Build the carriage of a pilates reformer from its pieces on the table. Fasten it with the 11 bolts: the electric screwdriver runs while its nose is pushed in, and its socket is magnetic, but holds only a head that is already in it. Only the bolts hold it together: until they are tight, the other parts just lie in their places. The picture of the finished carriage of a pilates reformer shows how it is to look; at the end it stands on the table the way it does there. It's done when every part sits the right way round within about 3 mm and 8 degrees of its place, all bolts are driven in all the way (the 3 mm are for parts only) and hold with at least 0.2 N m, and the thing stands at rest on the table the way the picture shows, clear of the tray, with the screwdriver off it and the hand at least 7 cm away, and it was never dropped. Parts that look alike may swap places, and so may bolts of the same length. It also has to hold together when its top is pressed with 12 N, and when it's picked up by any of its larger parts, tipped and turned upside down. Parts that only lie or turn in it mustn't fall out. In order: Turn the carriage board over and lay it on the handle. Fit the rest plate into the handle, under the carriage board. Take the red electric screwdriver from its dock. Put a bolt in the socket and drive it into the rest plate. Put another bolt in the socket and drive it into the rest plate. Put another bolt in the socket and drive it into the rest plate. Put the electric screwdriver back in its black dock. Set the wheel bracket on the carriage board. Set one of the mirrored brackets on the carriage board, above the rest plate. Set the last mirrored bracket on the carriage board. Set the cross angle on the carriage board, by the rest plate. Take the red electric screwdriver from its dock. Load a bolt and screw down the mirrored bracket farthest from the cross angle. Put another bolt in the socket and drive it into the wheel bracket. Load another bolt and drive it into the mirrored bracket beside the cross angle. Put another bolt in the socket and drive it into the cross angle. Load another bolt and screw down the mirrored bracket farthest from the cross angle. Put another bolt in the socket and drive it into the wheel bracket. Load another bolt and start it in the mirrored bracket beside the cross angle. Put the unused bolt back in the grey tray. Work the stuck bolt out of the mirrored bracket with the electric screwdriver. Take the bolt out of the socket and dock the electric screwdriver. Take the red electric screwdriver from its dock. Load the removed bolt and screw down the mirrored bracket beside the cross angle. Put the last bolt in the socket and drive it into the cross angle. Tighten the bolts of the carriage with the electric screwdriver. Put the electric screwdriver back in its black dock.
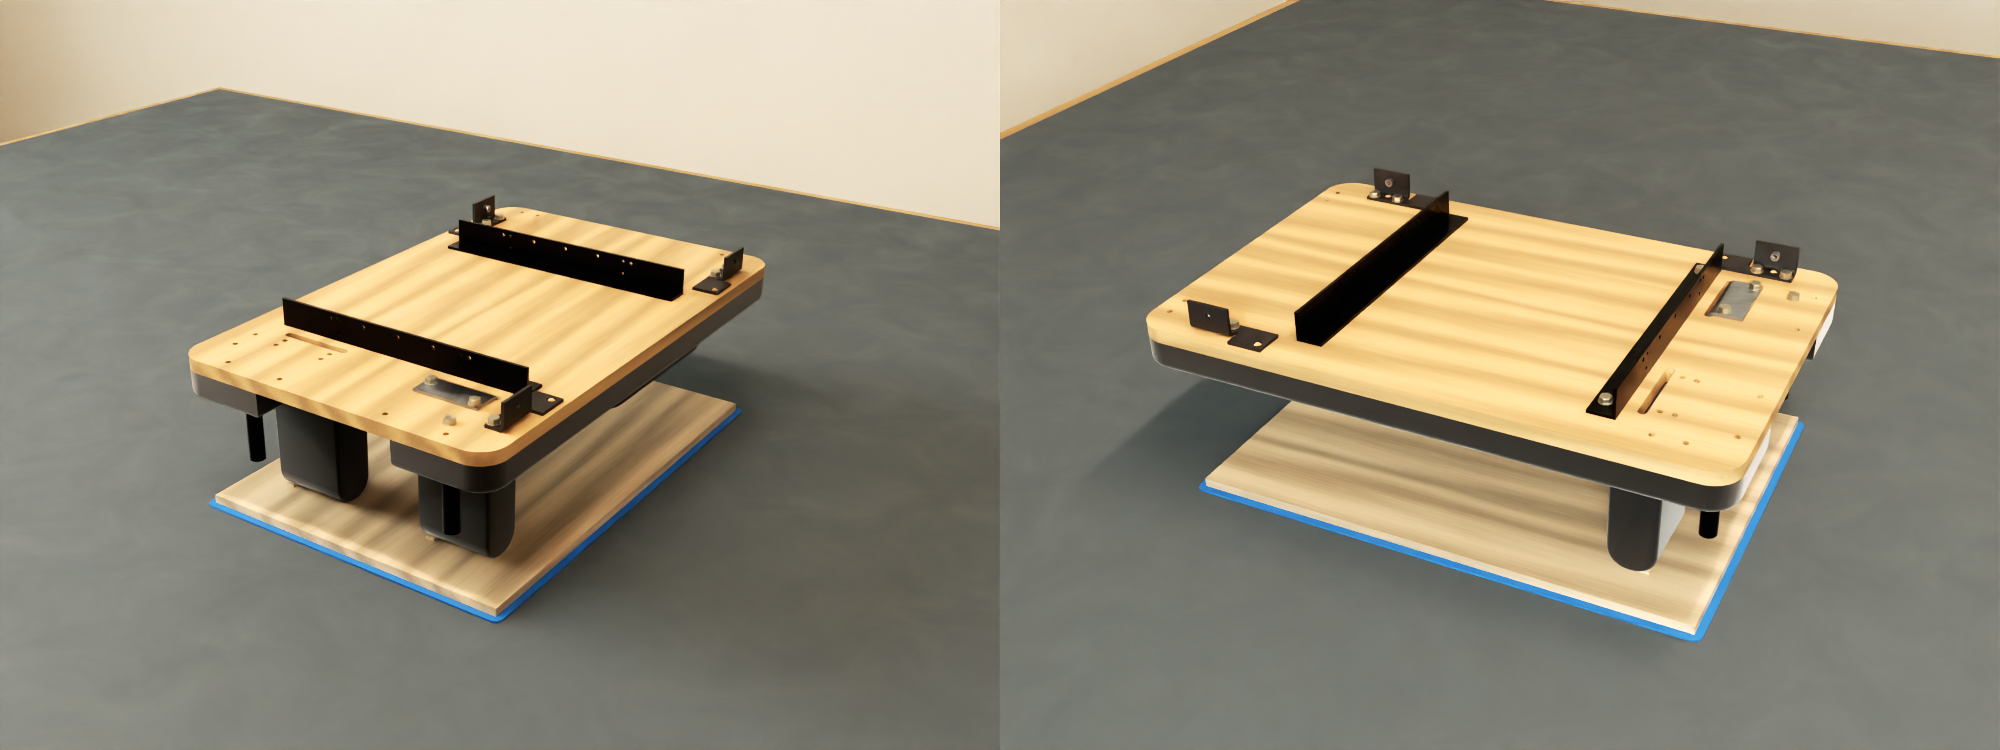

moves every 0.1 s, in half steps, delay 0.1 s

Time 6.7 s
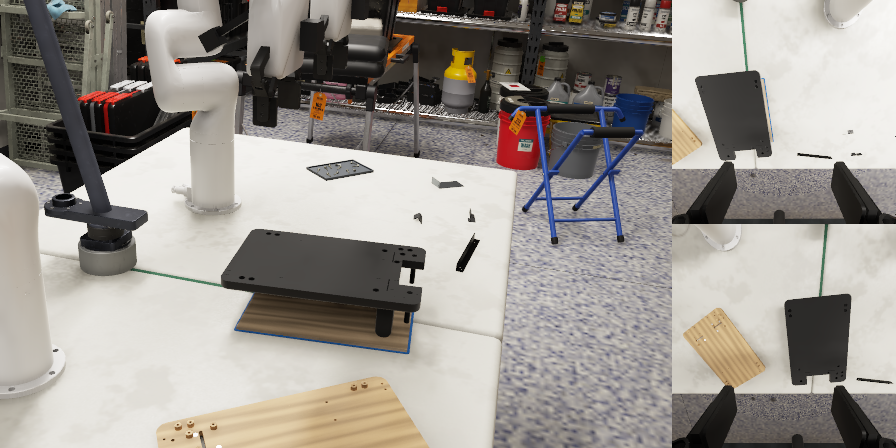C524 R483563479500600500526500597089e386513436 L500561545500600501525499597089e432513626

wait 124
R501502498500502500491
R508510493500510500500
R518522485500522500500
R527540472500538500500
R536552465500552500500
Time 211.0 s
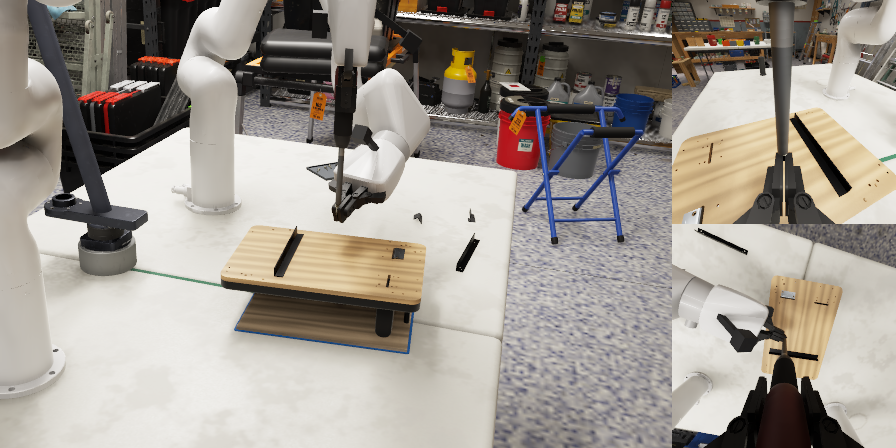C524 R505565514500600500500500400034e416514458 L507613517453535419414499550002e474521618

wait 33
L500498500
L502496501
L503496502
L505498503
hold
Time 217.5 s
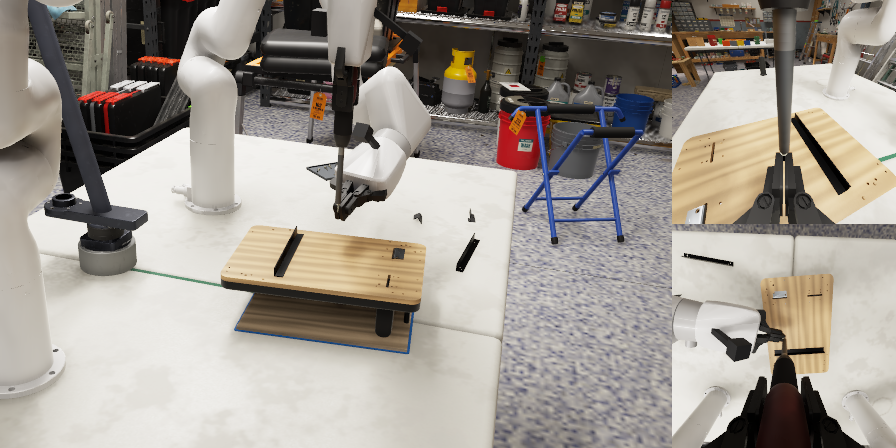C524 R505565514499600500469500405034e416514458 L507612518453535419413499550002e474521617

R498500499500548500500
R499500497500546500500
R500500500500546500500
R500500500498548499500
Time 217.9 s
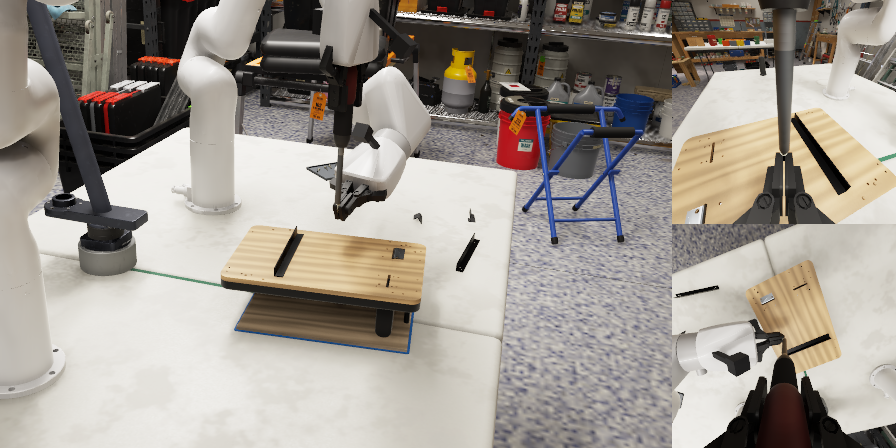C524 R505565514499600500439499421034e416514459 L507612518453535419414499550002e474521617

R500500500500546500500
R501500498500544500500
R501500498500540500500
R500500500498536499500
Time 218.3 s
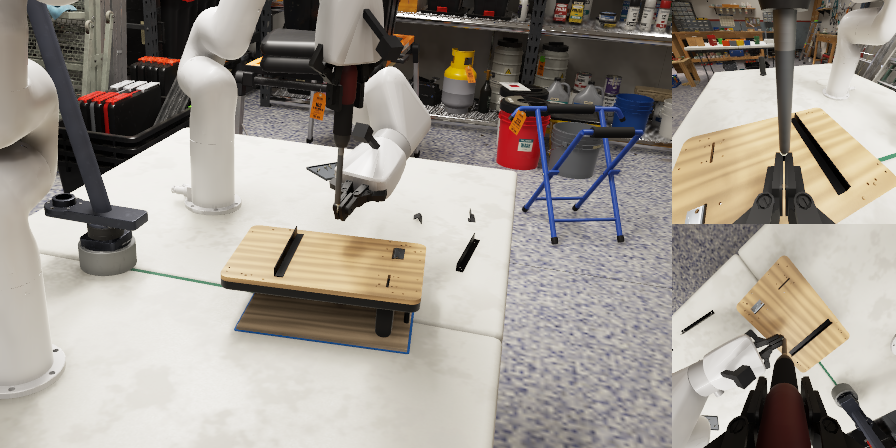C524 R505565514499600500416499446034e416514459 L507612518453535419414499550002e474521617

R499500502498522499500
hold
R500500500500502500500
hold
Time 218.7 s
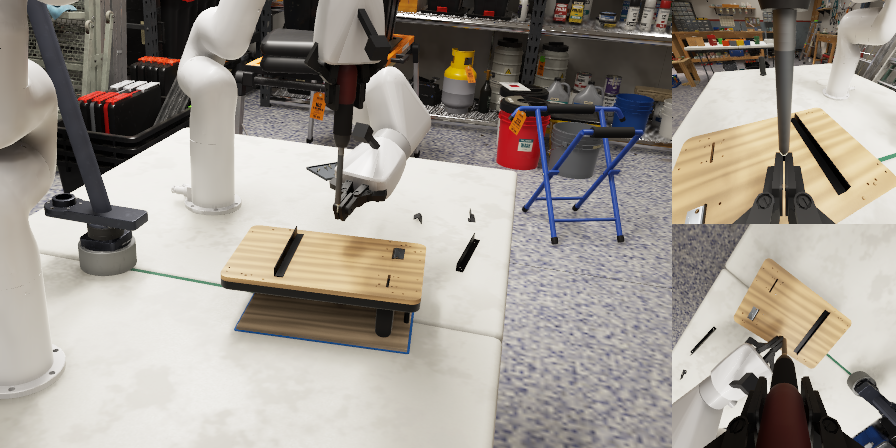C524 R505565514500600499409499458034e416514459 L507612518453535419414499550002e474521617

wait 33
L501500498
L499500497
hold
L497498498
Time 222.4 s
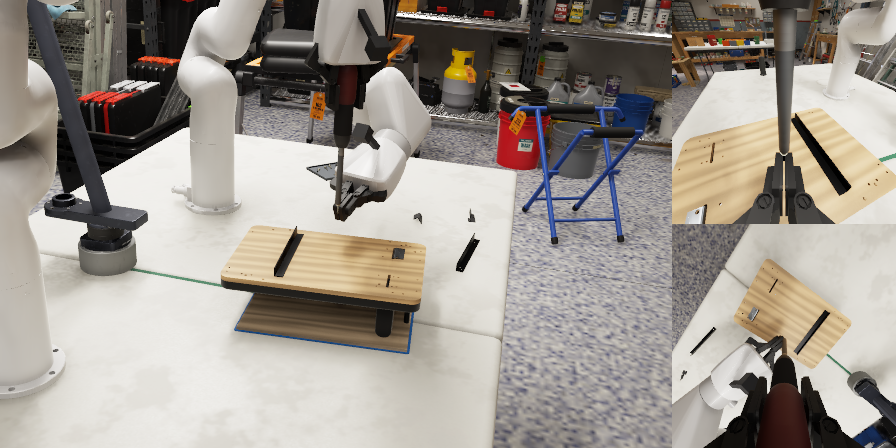C524 R505565514500600499409499458034e416514459 L507612517453535419414499550002e474521617

hold
hold
L502500504
hold
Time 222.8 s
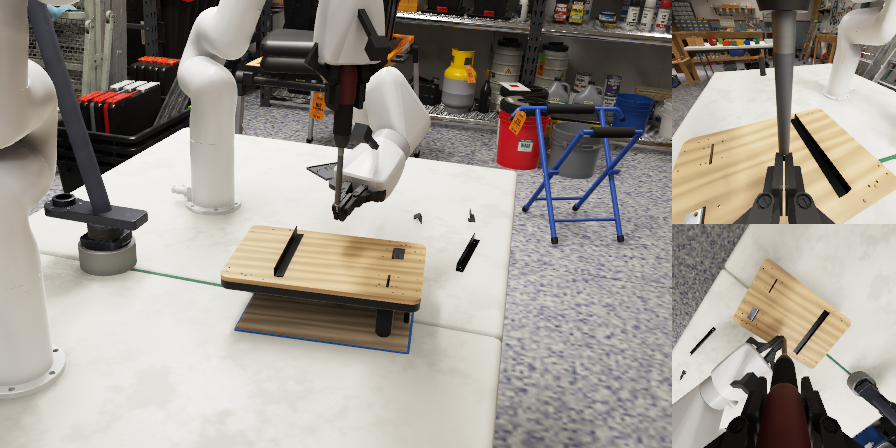C524 R505565514500600499409499458034e416514459 L507612517453535419414499550002e474521617

hold
L501498503
hold
L499500502
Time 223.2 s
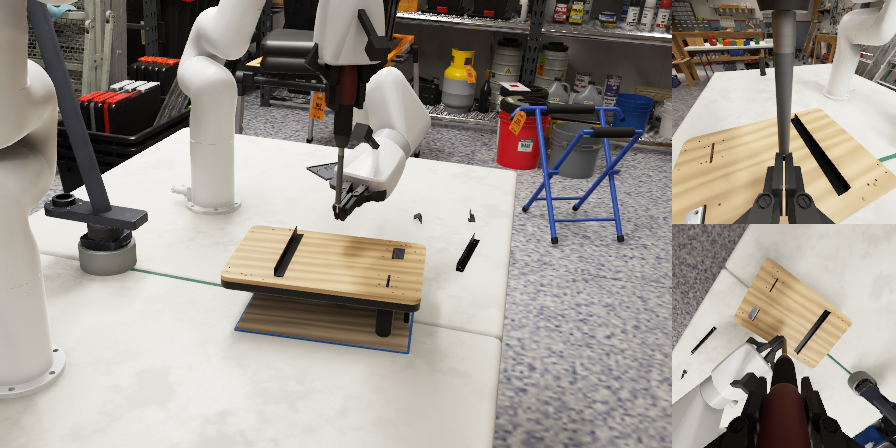C524 R505565514500600500409500458034e415514459 L507612518453535419414499550002e473521617

L497500501
L498500499
L499498497
hold
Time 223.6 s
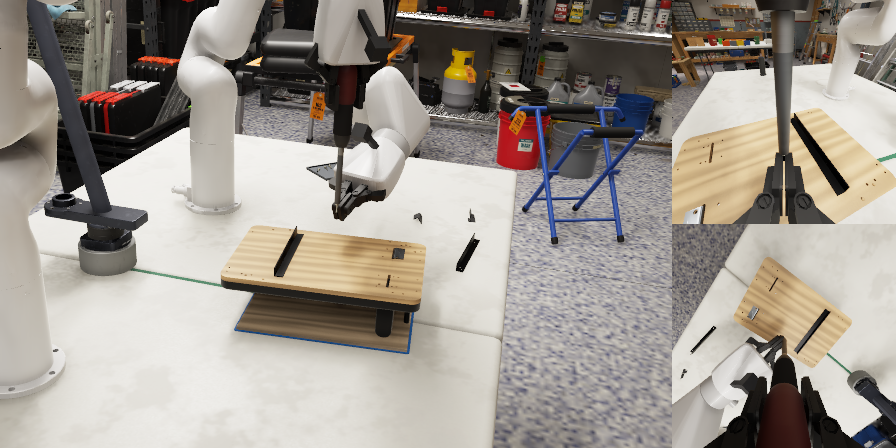C524 R505565514500600500409499458034e416514459 L507612517453535419413499550002e473521617

R500498500 L499498497
L501500498
L502500497
L503500499
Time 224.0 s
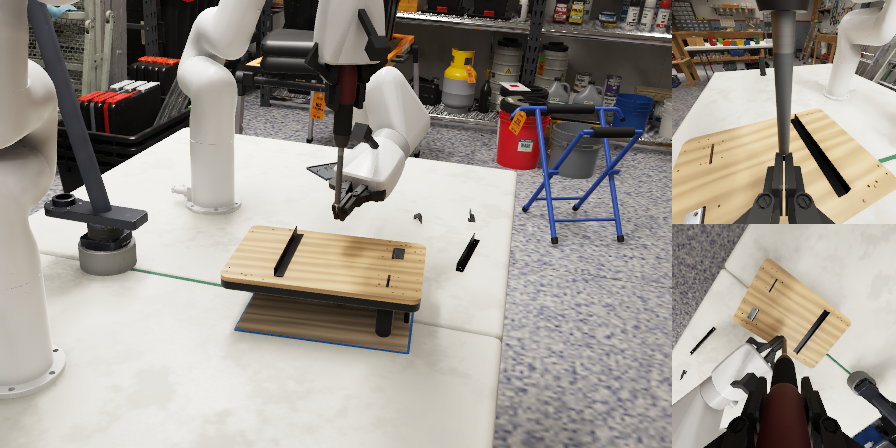C524 R505565514500600499409499458034e416514459 L507612517453535419414499550002e474521617

L504498500
L503498502
hold
L499500502
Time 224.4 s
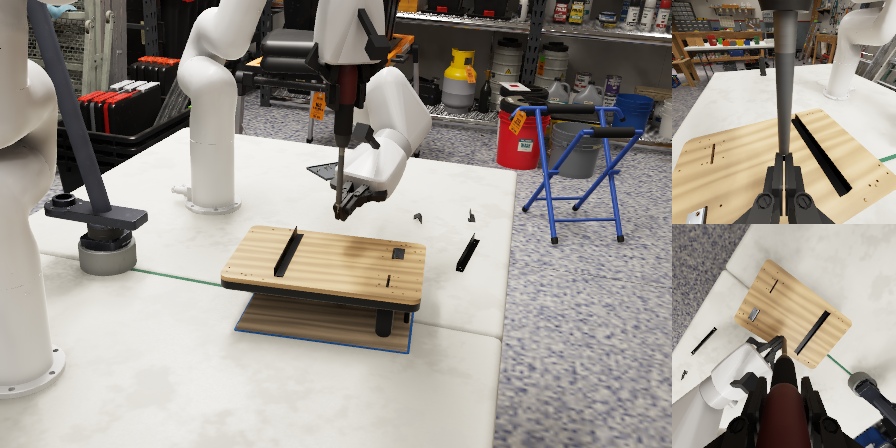C524 R505565514500600499409500458034e415514459 L507612517453535419414499550002e474521617

hold
R500500500502488501500
R500500500502472501500 L500498500
R500498500501460503500
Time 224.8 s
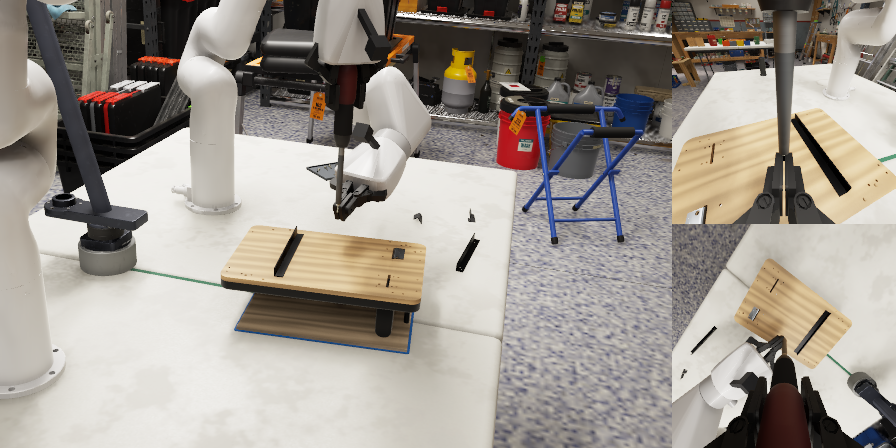C524 R505565514500600500412500452034e415514459 L507612517453535419414499550002e474521617

R499498502499454502500
R500500500500454500500 L500500500
R500498500502454501500
R500498500502452501500
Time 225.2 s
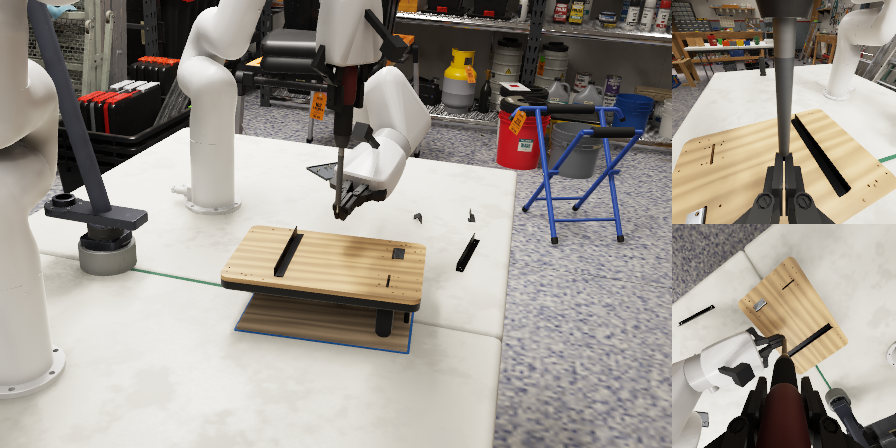C524 R505565514500600499436500424034e415514459 L507612517453535419414499550002e474521617

R499498502502452501500
R499496502500454500500
R500498500501454503500
R500498500502454501500
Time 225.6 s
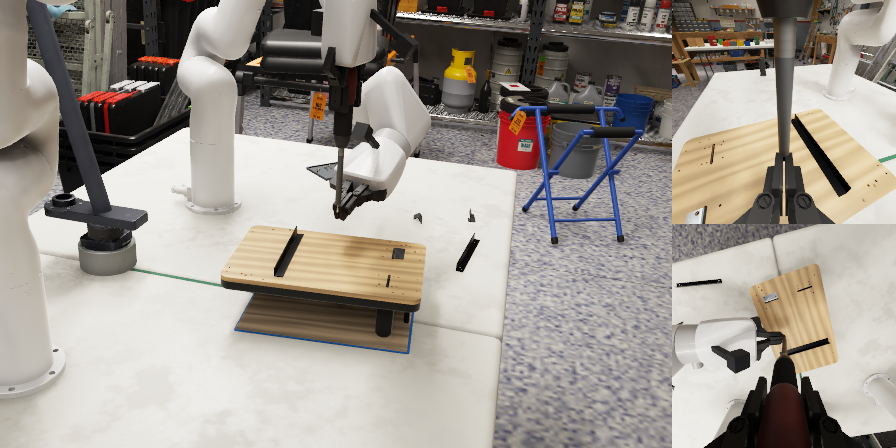C524 R505565514500600500465499406034e416514459 L507612517453535419414499550002e474521617

R499498502502456501500
R498496503500460500500
R501498503500464500500
R500498500502474501500
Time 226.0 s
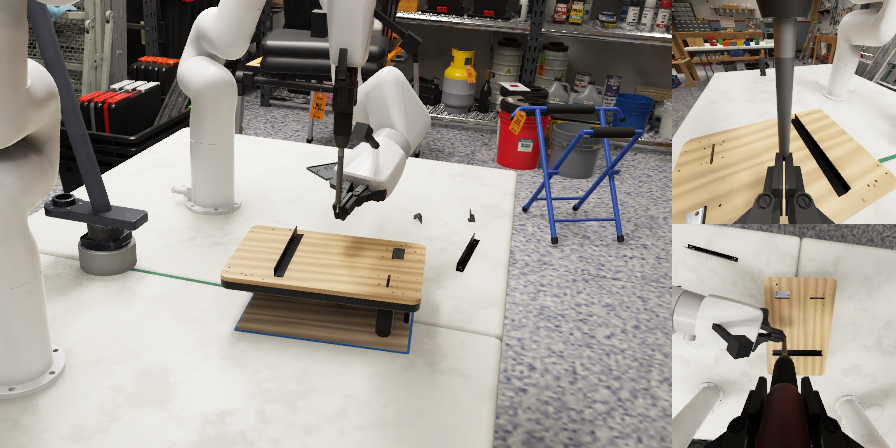C524 R505565514500600499492499400034e416514459 L507612517453535419414499550002e474521617

hold
hold
hold
hold
hold
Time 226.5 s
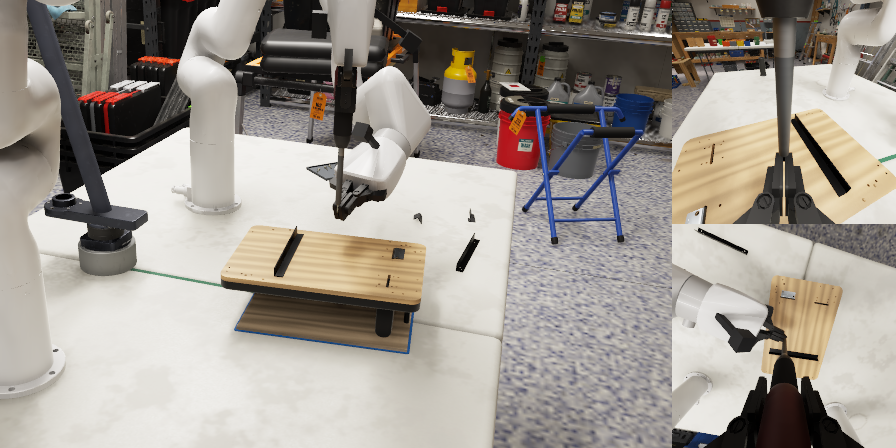C524 R505565514500600500500500400034e416514458 L507612517453535419414499550002e474521617

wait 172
L500500500500500500503
hold
hold
hold
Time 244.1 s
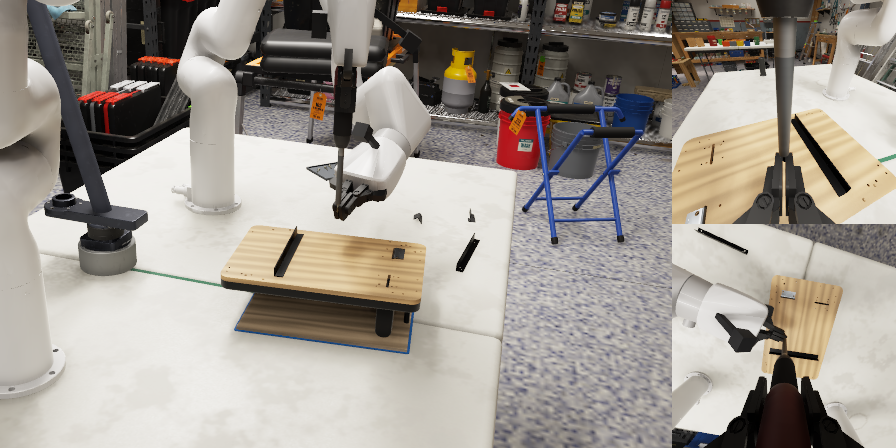C524 R505565514499600500500500400034e416514458 L507612517453535419414499550008e474521617

hold
L503498506
L508494514
L516490525
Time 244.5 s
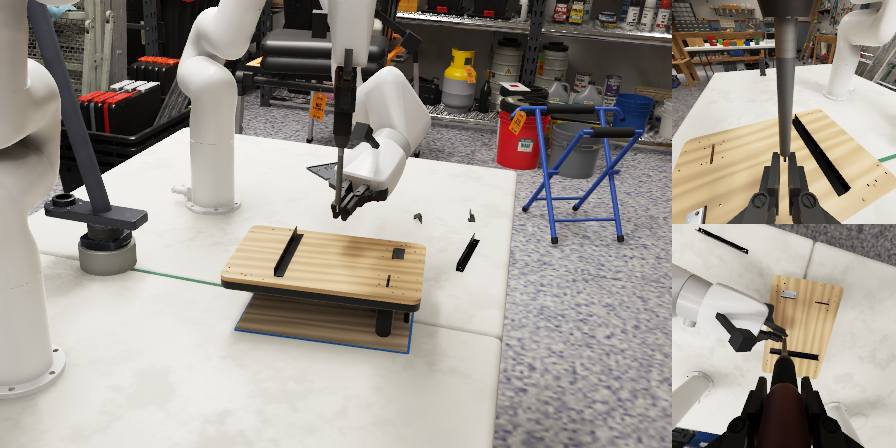C524 R505565514499600500500500400034e416514458 L507612518453535419414499550008e473521618

L520486534e482490499
R512500500e517504494 L518484538506498497500
R528504500 L514486536514498492506
R550512496 L503492527524494486500
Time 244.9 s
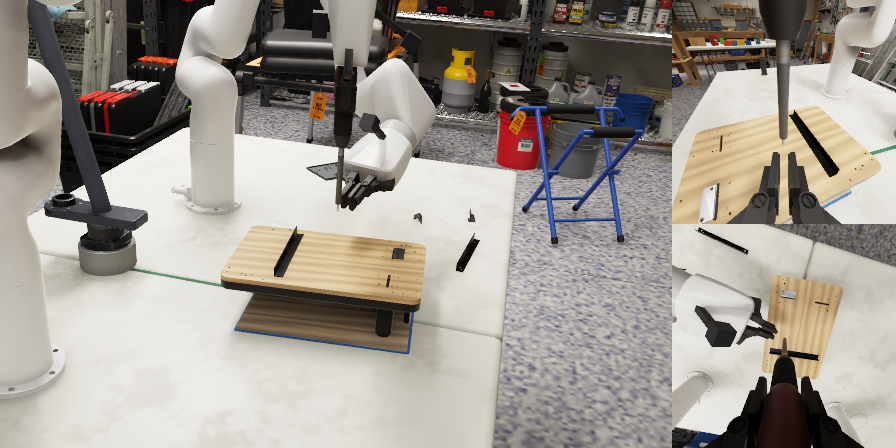C524 R507565514500600500500500400034e419515458 L511609525454539420413499549008e466517616

R571518501 L491498516536492481500
R587522501 L478502499546492476500
R597526503501500498500 L472506496554488473500
R594528501 L466508492560486472500e346510415
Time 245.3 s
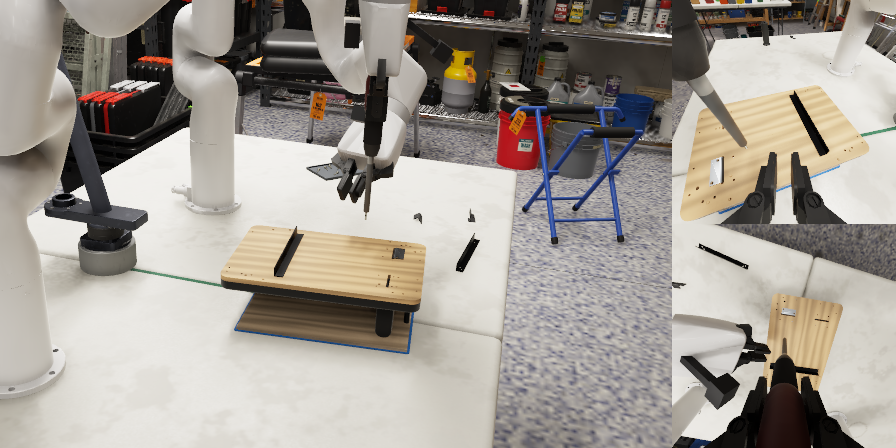C524 R522569514499600500500500400034e436524459 L509608528467566432410499543014e440512599

R579532499 L466510492560486472500
R557532498 L464508491560486475500
R535530499 L464508491561486477500
R518524501 L463506493563488478500
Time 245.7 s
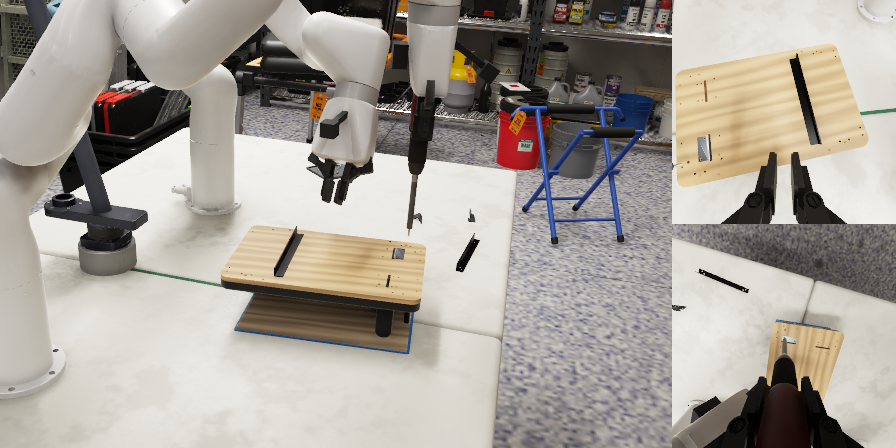C524 R537577514499600500500500400034e447534463 L501610526487593466405499532014e415520586

R505516503 L465508496562488480500
R500510500 L464506491564488481500
L465506494565486482500
L466508495559488485500
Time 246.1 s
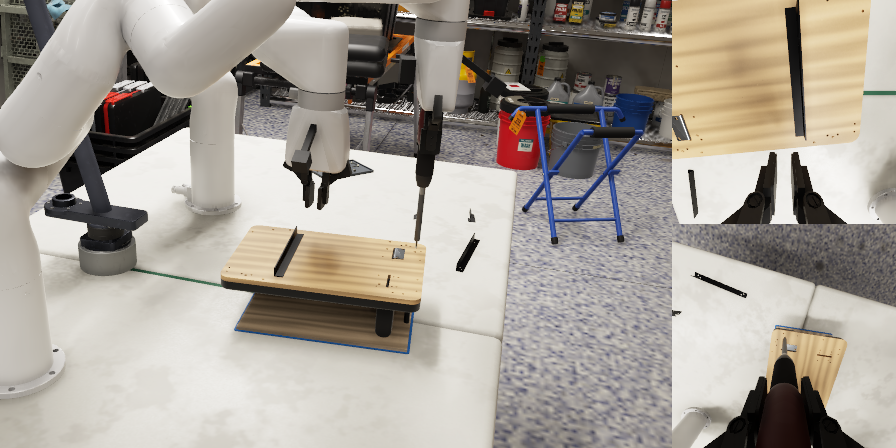C524 R539580514500600500500500400034e447534463 L494611524502600510403499523014e404531574

L470514497550490489500
L479518497538492494500
L486520497527494497500
L494520499515496497500e501526473
